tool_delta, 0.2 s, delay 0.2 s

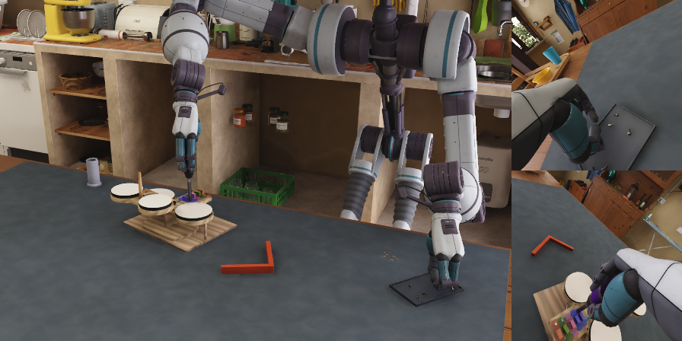R -184 596 1570, -1 100 2, -11 2 -99, 25, tips 21 35 153, 33 79 154, 9 81 154. L 427 758 1198, -3 100 -3, -4 3 100, 0, tips 24 -45 133, 27 -72 135, 8 -54 93. Base. Camera 1547, 0 37 93, 100 0 0

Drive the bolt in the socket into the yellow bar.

R501500500500500500485t501523493i499488496m500488495 Lt500500500i500501500m500499500 B500500500
